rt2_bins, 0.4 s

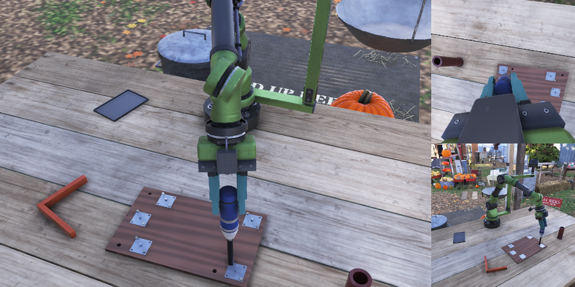R 500 168 954, 32 15 -93, 35 -94 -4, 34. Camera 966 331 1502, -72 -29 -64, -36 93 -1

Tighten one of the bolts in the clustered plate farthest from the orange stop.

0 140 95 126 174 145 131 254
